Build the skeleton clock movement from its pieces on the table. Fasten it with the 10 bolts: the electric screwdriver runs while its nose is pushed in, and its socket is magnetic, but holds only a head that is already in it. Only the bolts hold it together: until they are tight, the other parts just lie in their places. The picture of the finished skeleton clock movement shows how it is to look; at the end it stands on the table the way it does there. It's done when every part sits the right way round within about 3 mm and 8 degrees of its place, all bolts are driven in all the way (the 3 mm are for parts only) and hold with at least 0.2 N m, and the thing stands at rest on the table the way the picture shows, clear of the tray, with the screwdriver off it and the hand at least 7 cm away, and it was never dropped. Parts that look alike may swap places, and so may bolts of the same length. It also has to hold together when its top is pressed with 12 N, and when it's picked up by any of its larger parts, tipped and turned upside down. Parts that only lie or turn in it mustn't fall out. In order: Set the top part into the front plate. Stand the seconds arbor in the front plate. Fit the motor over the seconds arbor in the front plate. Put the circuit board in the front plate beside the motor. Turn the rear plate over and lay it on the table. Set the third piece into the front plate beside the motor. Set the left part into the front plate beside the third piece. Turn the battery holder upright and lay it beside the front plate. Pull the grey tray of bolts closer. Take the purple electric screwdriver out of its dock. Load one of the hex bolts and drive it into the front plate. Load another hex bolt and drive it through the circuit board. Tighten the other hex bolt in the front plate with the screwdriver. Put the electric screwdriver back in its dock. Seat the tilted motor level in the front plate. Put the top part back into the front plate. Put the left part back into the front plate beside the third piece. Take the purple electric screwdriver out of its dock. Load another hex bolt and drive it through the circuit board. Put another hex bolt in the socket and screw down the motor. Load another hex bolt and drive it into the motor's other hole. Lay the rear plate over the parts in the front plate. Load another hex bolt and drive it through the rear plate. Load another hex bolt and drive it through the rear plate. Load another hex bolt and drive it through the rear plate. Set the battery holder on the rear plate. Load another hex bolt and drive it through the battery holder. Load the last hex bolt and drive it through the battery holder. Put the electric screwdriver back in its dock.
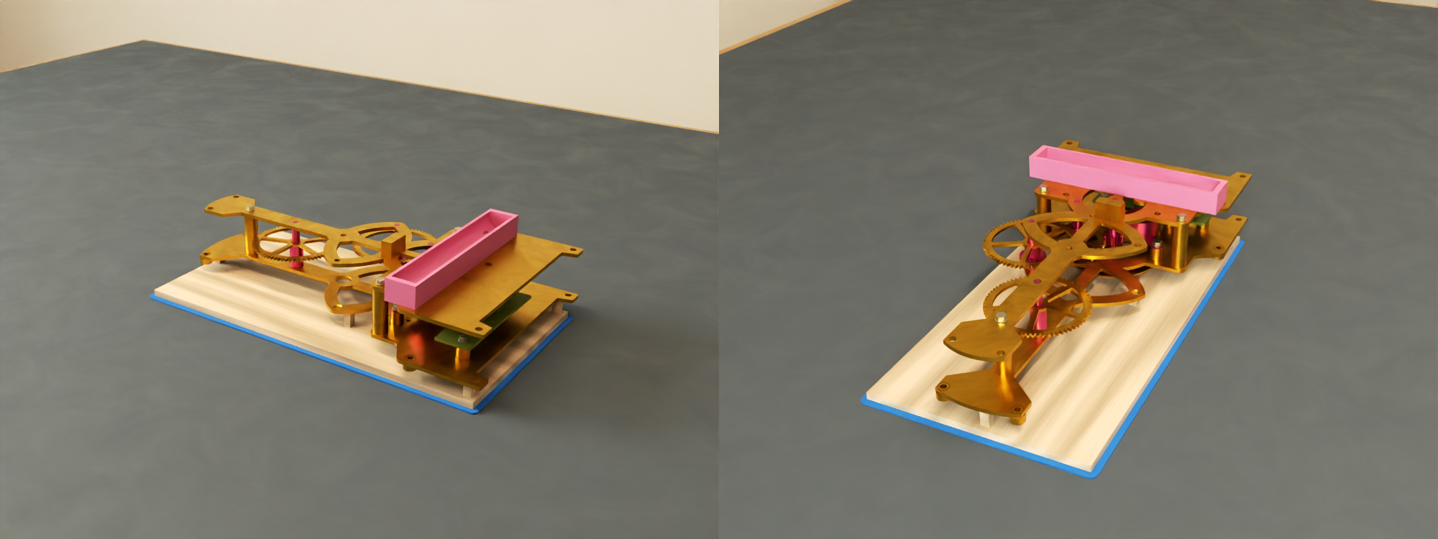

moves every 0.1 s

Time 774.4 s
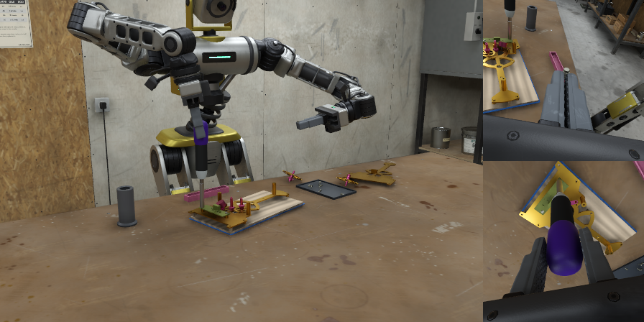C514 R476561539520598501485502599034e404495574 L540567602407521469468500595002e591552691

hold
hold
hold
hold
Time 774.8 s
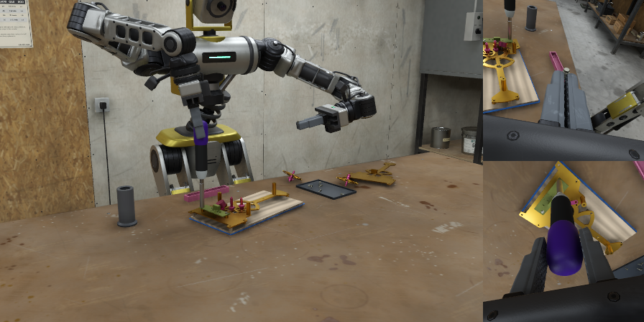C514 R476561539520598501485502599034e404495574 L540567602407521469468500595002e591552691

hold
hold
hold
hold
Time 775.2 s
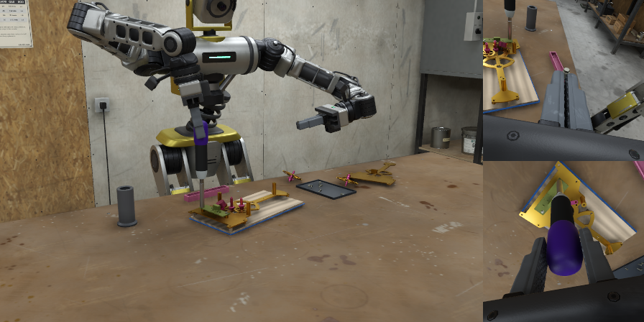C514 R476561539520598501485502599034e404495574 L540567602407521469468500595002e591552691

hold
hold
hold
hold
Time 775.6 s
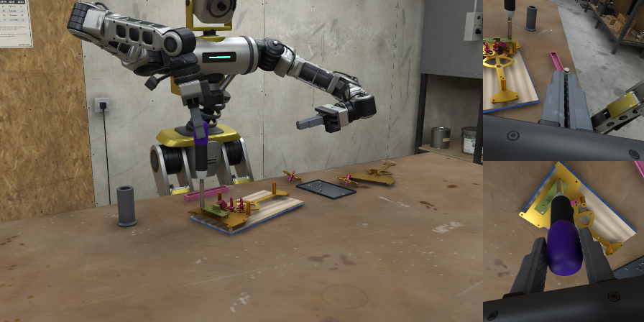C514 R476561539520598501485502599034e404495574 L540567602407521469468500595002e591552691

hold
hold
hold
hold
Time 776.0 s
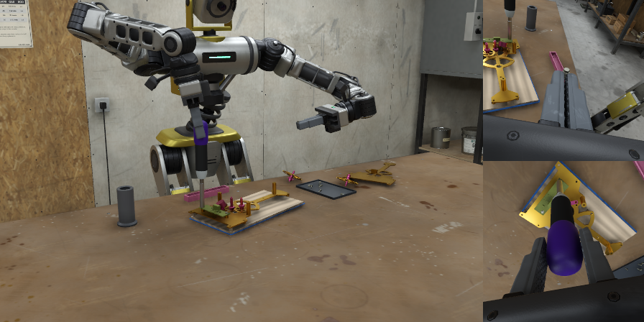C514 R476561539520598501485502599034e404495574 L540567602407521469468500595002e591552691

hold
hold
hold
hold
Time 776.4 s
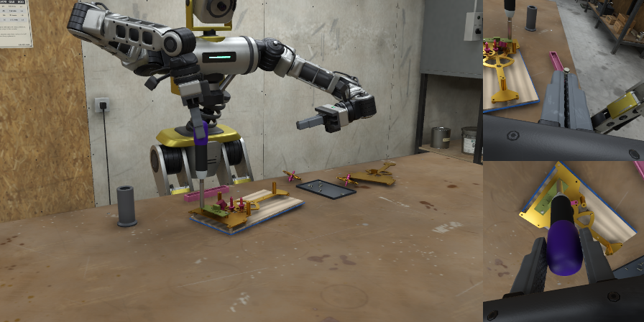C514 R476561539520598501485502599034e404495574 L540567602407521469468500595002e591552691

hold
hold
hold
hold
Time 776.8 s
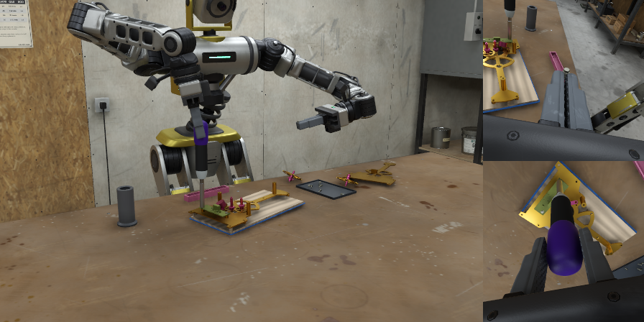C514 R476561539520598501485502599034e404495574 L540567602407521469468500595002e591552691

hold
hold
hold
hold
